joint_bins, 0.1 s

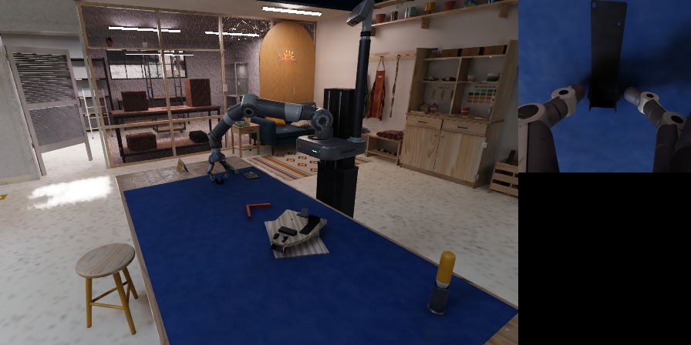R joints 29 74 -40 71 33 71 83, 481 -486 35, 1 13 -99, -100 3 0, 54, tips 0 -40 176, 30 124 157, 0 38 178, -30 125 157. Torso joints 819. Base. Camera 1134 1188 690, -47 -82 -33, -86 50 -2

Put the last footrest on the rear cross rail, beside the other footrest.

128 128 128 128 128 128 128 78 128 130 128 128 128 128 128 127 128 128 128 128 128 128 128 128
